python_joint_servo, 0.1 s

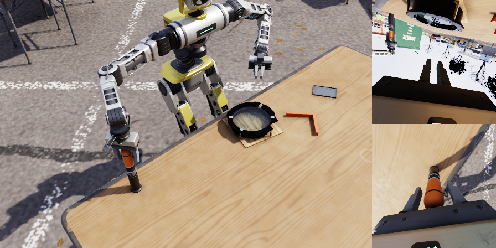R joints 90 80 -84 60 -93 95 30, 387 -628 185, 1 0 -100, -76 -65 0, 63. L joints -25 65 -17 139 -124 -2 -13, 338 123 163, 64 -76 -10, 76 65 -1, 15. Torso joints 370. Base. Camera 1278 -940 1188, -61 40 -68, 61 79 -8
right.servo_j([1.575, 1.394, -1.460, 1.049, -1.631, 1.663, 0.522])
right.gripper.move(0.063)
left.servo_j([-0.434, 1.133, -0.290, 2.423, -2.167, -0.035, -0.231])
left.gripper.move(0.015)
torso.move(0.370)
base.move(0.000, 0.000, 0.000)

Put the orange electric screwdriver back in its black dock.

right.servo_j([1.575, 1.394, -1.460, 1.047, -1.631, 1.665, 0.521])
right.gripper.move(0.062)
left.servo_j([-0.430, 1.140, -0.296, 2.421, -2.166, -0.040, -0.229])
